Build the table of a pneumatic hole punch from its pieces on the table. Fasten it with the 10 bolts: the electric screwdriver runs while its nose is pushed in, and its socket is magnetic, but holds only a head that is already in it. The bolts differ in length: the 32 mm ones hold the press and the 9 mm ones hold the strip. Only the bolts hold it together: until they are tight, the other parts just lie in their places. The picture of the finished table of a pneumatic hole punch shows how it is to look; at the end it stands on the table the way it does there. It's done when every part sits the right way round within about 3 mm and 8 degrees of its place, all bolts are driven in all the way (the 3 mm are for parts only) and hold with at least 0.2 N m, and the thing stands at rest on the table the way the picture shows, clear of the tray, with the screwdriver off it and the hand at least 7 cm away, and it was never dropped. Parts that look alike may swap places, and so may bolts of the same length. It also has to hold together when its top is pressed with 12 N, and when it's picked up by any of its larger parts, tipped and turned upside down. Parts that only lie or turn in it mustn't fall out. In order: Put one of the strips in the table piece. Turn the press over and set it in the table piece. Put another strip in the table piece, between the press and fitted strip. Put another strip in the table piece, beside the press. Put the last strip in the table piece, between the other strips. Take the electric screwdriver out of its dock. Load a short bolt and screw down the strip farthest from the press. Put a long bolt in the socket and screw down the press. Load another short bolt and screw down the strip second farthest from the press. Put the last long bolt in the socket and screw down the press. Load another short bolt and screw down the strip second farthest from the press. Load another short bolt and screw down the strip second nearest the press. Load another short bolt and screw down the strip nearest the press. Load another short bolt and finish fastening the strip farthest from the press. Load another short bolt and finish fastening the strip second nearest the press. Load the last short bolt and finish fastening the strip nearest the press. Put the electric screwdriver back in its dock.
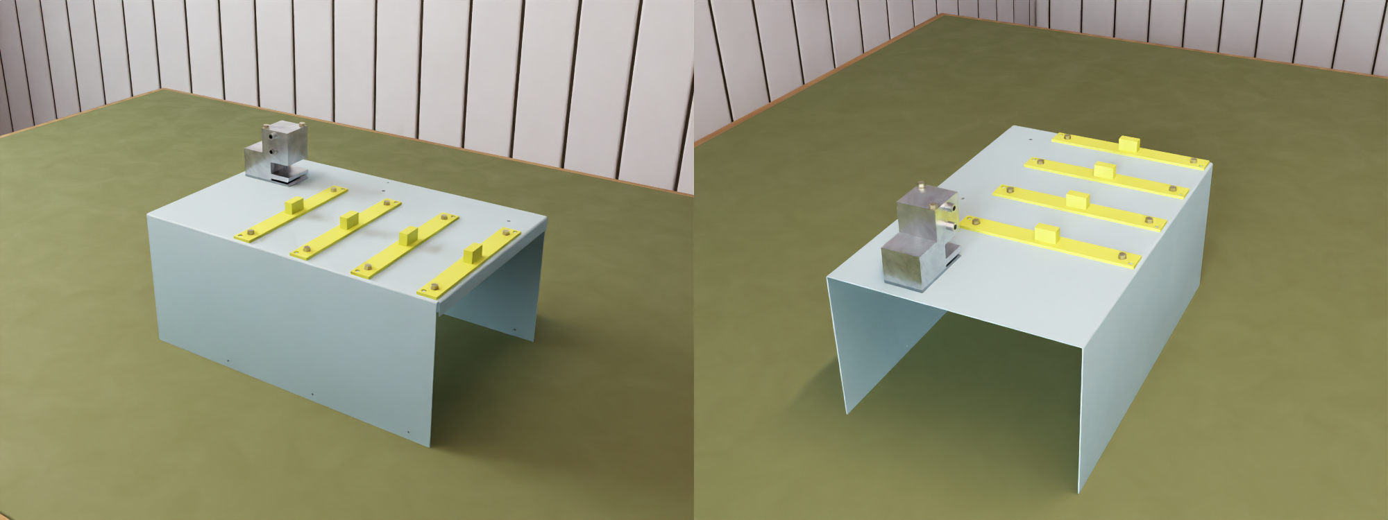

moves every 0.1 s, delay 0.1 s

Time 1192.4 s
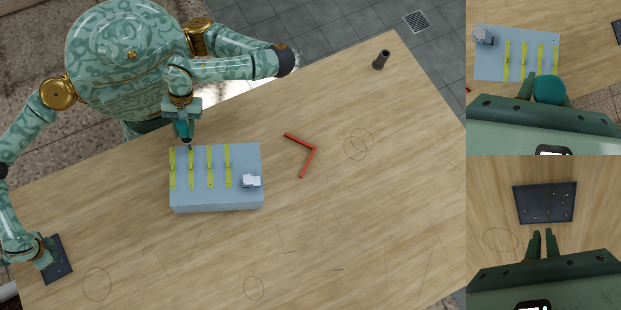C572 R352822275500600500438501578011e312781334 L462770357497588453400501508033e531736401

L499504501
L499505501e501509496
hold
L499503501501501502500
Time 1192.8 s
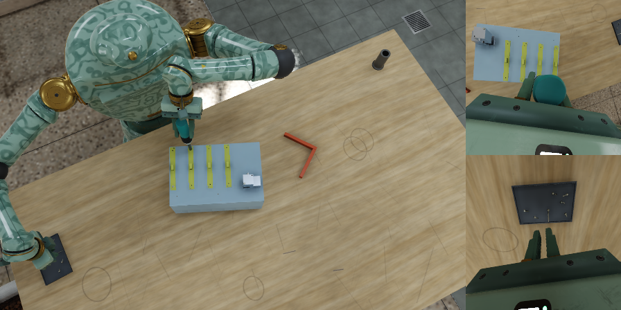C572 R352823275500600500438500578011e312783333 L462771357498588453400502508033e532738401

L499503501
hold
hold
hold
